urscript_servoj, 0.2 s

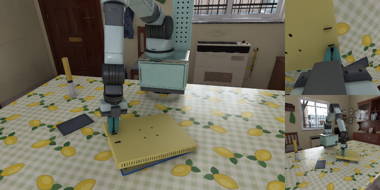R joints 16 51 9 107 -36 21 -14, 477 -124 836, 7 -10 -99, 60 -79 12, 9. Camera 1001 154 1282, -85 -25 -46, -26 96 -4
servoj([0.2739, 0.8931, 0.1577, 1.8623, -0.6297, 0.3661, -0.2424])
rq_move(230)

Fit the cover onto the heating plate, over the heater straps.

servoj([0.2869, 0.8914, 0.1691, 1.8632, -0.6263, 0.3670, -0.2515])
rq_move(254)
